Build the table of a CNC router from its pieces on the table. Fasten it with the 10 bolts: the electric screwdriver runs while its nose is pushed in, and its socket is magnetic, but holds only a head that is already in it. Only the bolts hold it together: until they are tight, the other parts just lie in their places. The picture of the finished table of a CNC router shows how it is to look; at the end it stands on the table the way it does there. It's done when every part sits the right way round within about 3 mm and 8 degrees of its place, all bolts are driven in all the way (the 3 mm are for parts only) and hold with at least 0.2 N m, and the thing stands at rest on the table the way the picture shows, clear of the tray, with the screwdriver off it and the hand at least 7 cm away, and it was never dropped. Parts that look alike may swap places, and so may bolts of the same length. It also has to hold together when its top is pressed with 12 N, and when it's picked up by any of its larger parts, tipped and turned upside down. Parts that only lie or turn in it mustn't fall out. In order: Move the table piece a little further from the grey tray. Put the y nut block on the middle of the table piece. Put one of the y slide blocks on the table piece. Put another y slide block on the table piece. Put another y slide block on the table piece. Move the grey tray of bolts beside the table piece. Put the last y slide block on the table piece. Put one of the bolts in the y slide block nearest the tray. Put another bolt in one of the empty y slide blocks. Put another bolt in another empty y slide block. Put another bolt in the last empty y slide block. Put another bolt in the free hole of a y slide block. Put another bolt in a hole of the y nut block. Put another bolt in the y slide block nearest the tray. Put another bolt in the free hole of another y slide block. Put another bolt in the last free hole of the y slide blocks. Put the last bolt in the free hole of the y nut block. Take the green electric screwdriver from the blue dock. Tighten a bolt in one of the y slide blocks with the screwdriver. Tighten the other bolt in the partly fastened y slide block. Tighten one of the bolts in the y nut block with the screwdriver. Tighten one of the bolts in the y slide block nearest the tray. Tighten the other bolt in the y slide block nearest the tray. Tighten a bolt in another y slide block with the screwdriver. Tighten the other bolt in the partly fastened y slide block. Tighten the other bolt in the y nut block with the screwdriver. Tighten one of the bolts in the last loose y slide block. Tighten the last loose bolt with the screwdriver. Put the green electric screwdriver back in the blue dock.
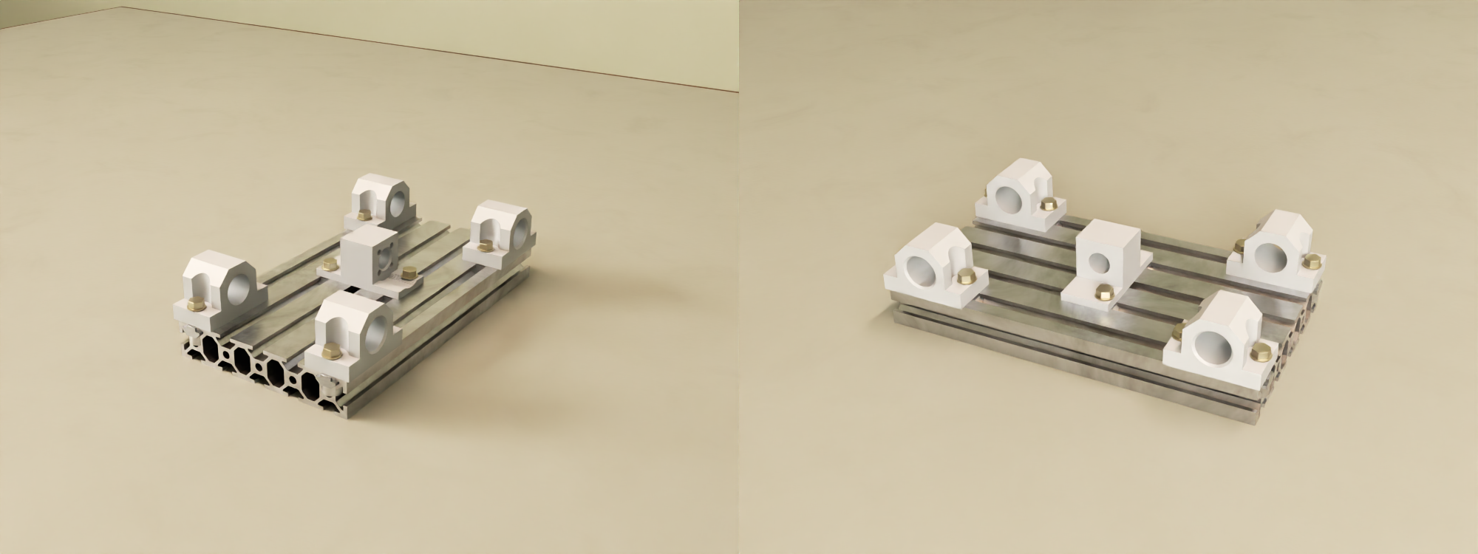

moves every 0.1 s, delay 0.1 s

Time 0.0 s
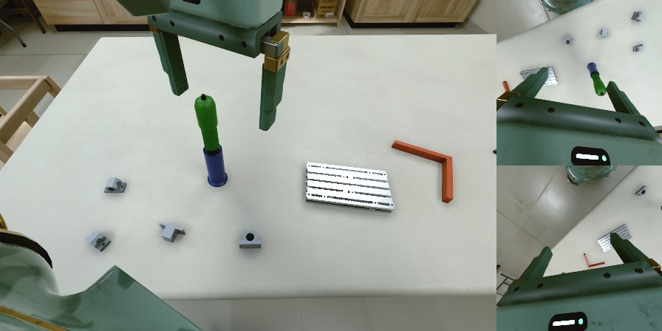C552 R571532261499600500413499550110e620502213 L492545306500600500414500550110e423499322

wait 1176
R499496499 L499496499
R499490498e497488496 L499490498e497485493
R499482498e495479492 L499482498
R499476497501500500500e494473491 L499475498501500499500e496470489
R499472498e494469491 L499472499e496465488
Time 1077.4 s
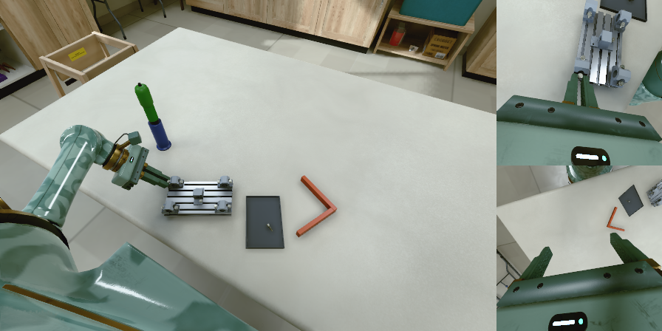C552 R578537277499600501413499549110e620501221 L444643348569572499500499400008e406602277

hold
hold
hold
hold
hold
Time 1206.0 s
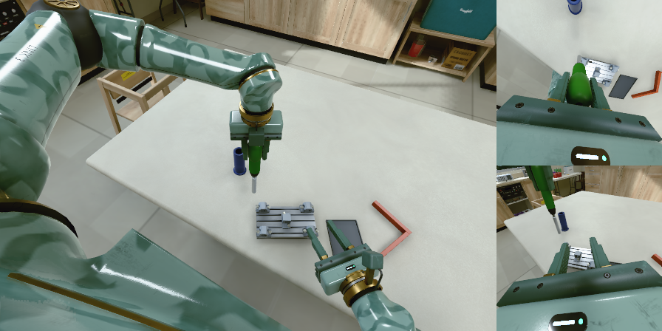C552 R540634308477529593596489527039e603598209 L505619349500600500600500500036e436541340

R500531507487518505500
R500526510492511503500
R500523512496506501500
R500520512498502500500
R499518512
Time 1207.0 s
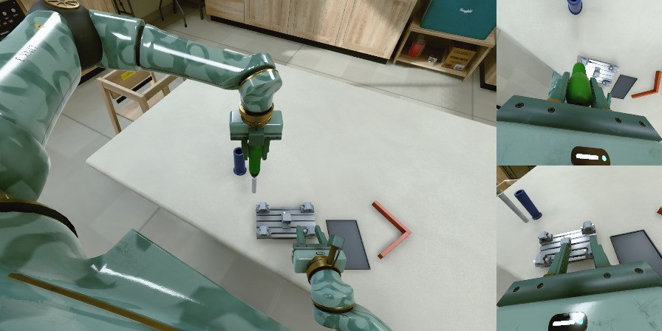C552 R540658318501547588600499499039e585608218 L505619349500600500600500500036e436541340

hold
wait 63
R499503502
R498507505
R498511507
R499513508
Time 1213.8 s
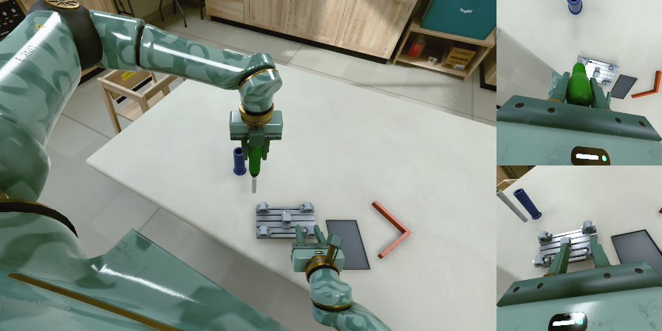C552 R540660320501547589600499500039e582608220 L505619349500600500600500500036e436541340

R500511506
R500510503
R499508501
R499507499
R500505499
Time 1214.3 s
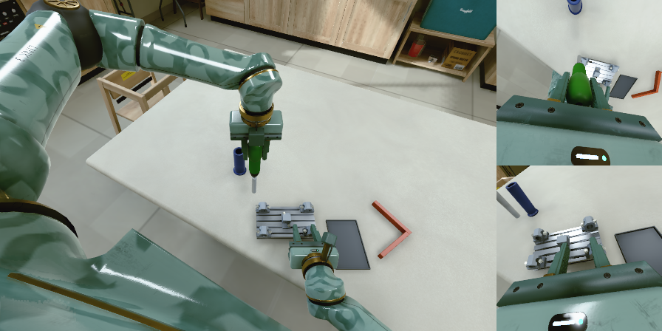C552 R539666322501547589600499500039e579609222 L505619349500600500600500500036e436541340

hold
hold
hold
hold
hold
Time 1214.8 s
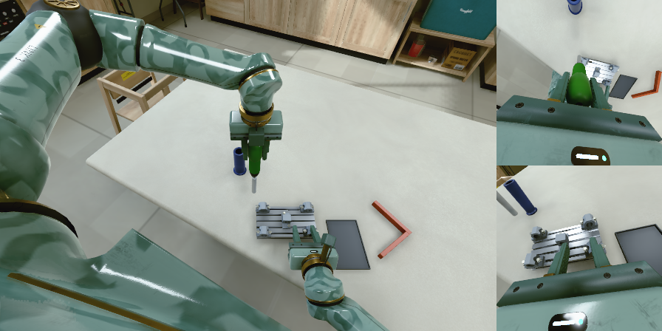C552 R539667322501546589600499500039e579609222 L505619349500600500600500500036e436541340

hold
hold
hold
R499500500
hold
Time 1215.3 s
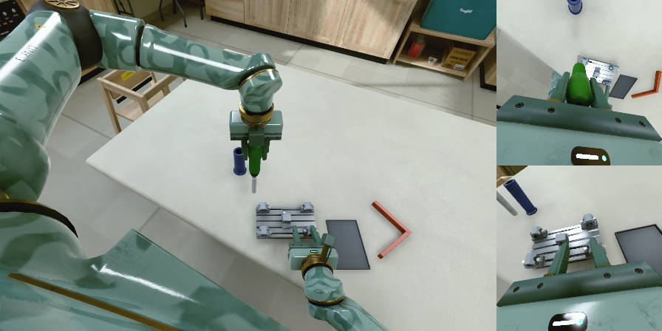C552 R539667322501546589600499500039e579609222 L505619349500600500600500500036e436541340

R499500500
hold
hold
hold
hold
hold
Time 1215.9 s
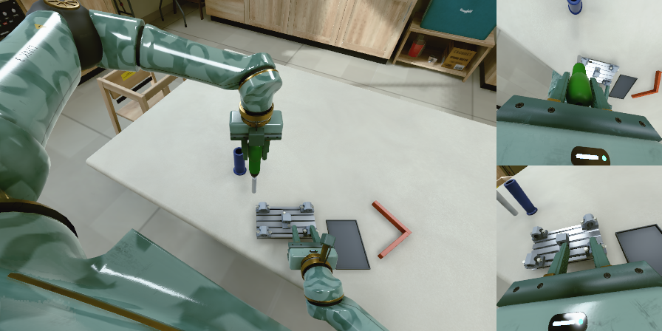C552 R539667322501546589600499500039e579609222 L505619349500600500600500500036e436541340

hold
hold
hold
hold
hold
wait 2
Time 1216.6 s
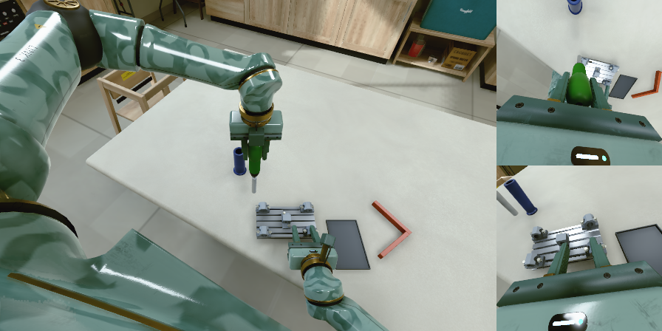C552 R539667322501546589600499500039e579609222 L505619349500600500600500500036e436541340

hold
hold
hold
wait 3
R500501500
hold
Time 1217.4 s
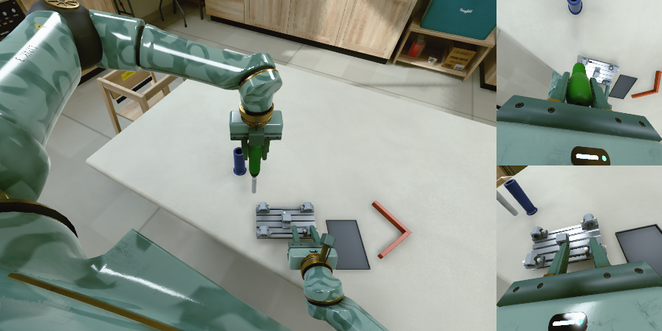C552 R539667322501546589600499500039e579609222 L505619349500600500600500500036e436541340

hold
hold
hold
hold
hold
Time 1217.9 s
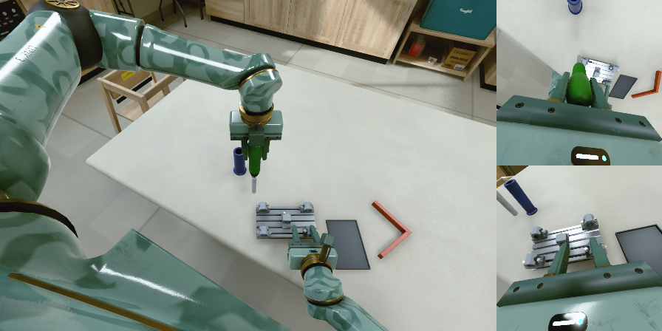C552 R539667323501546589600499500039e579609222 L505619349500600500600500500036e436541340

hold
hold
hold
hold
hold
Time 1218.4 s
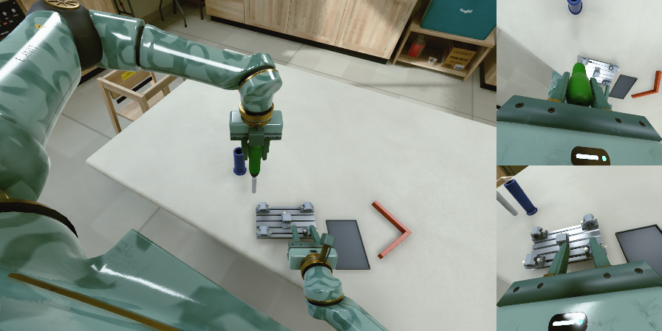C552 R539667323501546589600499500039e579609222 L505619349500600500600500500036e436541340

hold
hold
hold
hold
hold
hold
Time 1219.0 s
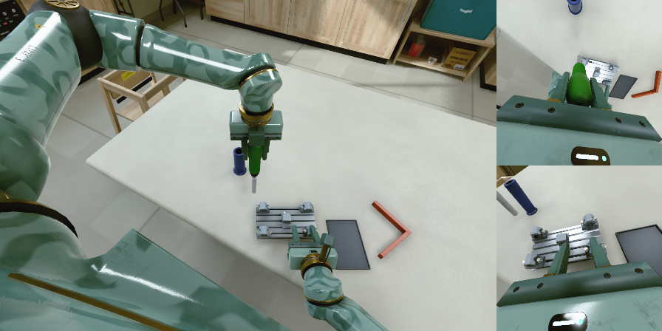C552 R539667323501546589600499500039e579609222 L505619349500600500600500500036e436541340

hold
hold
hold
hold
hold
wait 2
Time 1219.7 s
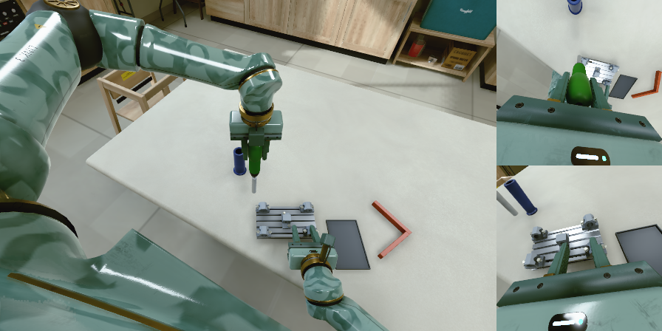C552 R539667323501546589600499500039e579609222 L505619349500600500600500500036e436541340

hold
hold
hold
hold
hold
hold
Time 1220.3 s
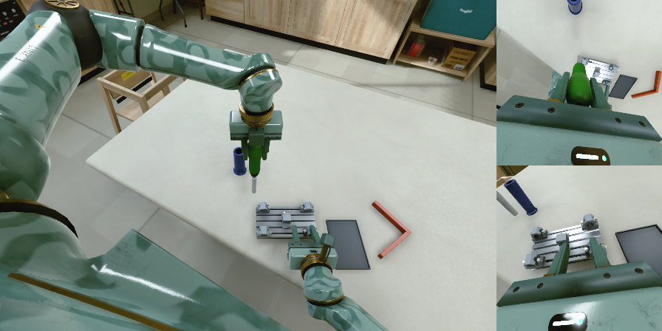C552 R539667323501546589600499500039e579609222 L505619349500600500600500500036e436541340

hold
hold
hold
hold
hold
hold
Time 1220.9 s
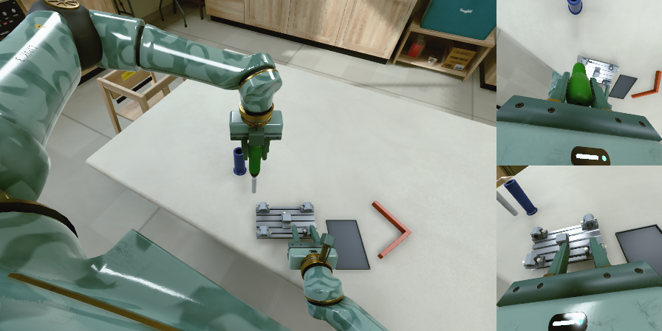C552 R539667323501546589600499500039e579609222 L505619349500600500600500500036e436541340

hold
hold
hold
hold
hold
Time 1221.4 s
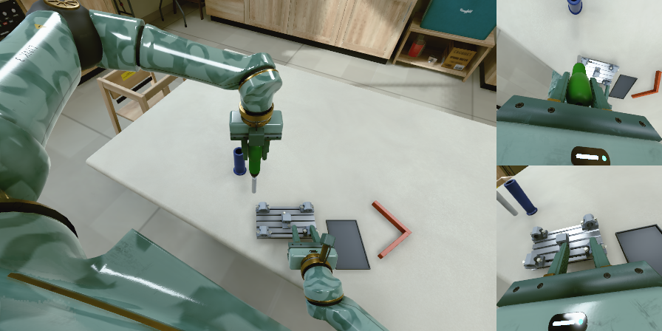C552 R539667323501546589600499500039e579609222 L505619349500600500600500500036e436541340

hold
hold
hold
hold
hold
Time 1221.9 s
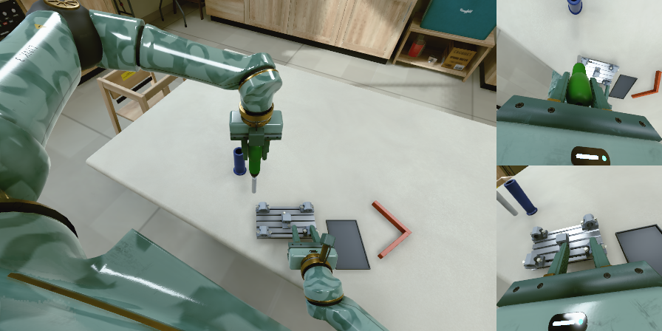C552 R539667323501546589600499500039e579609222 L505619349500600500600500500036e436541340

hold
hold
hold
hold
hold
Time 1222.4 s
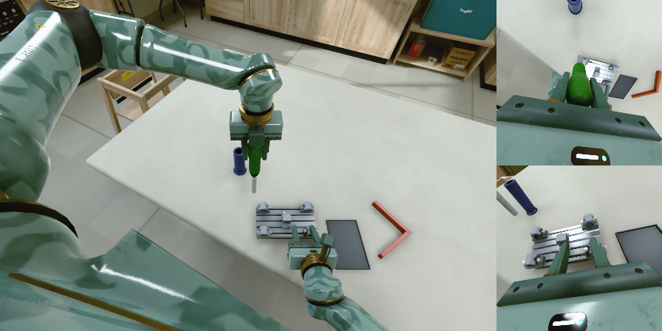C552 R539667323501546589600499500039e579609222 L505619349500600500600500500036e436541340

hold
hold
hold
hold
hold
hold
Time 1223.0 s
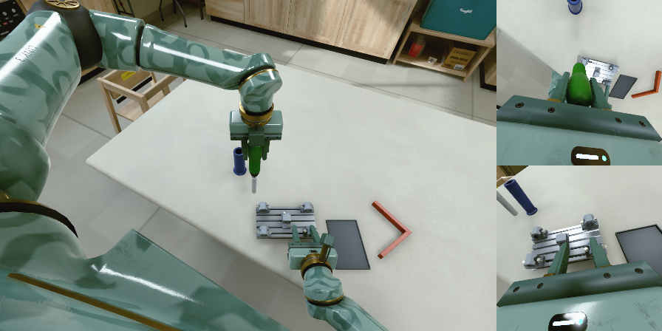C552 R539667323501546589600499500039e579609222 L505619349500600500600500500036e436541340

hold
hold
hold
hold
hold
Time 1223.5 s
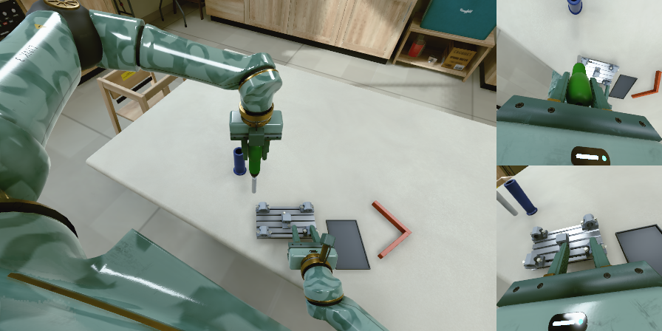C552 R539667323501546589600499500039e579609222 L505619349500600500600500500036e436541340

hold
hold
hold
hold
hold
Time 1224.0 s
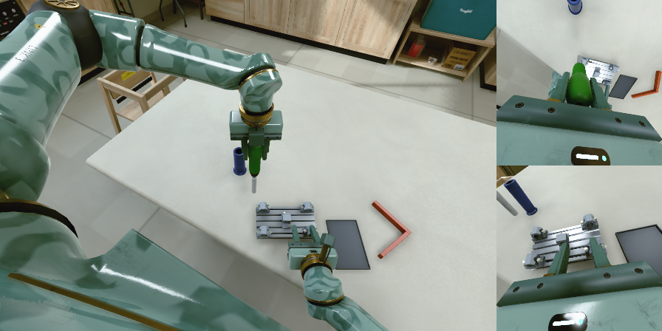C552 R539667323501546589600499500039e579609222 L505619349500600500600500500036e436541340

hold
hold
hold
hold
hold
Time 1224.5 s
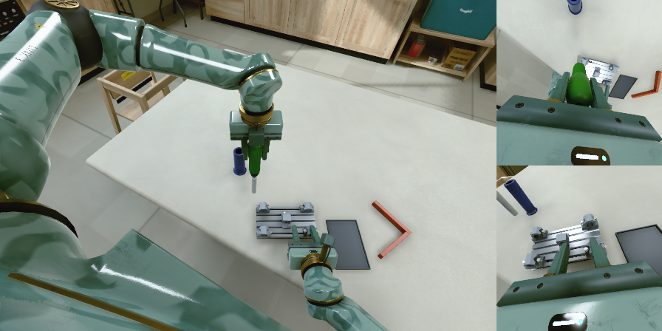C552 R539667323501546589600499500039e579609222 L505619349500600500600500500036e436541340

hold
hold
hold
hold
hold
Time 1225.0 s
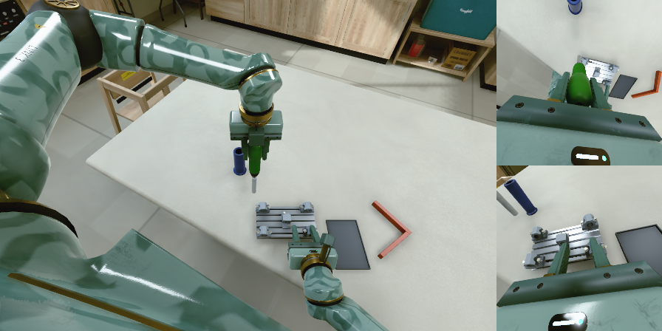C552 R539667323501546589600499500039e579609222 L505619349500600500600500500036e436541340

hold
hold
hold
hold
hold
